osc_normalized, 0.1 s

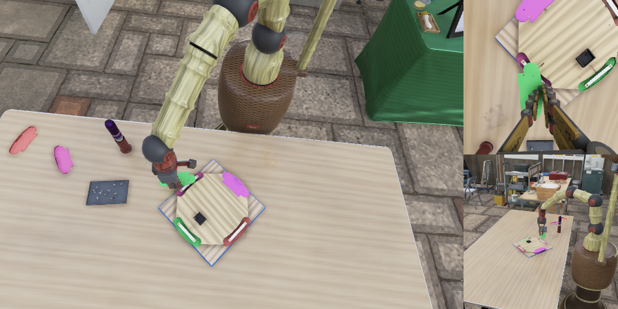R 556 -297 87, 0 5 -100, 98 18 1, 9. Base. Camera 854 -136 959, -45 4 -89, -7 99 8

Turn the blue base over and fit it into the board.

[0.092, 0.024, -0.004, -0.013, 0.002, -0.112, 0.90, 0.000, 0.000, 0.000]
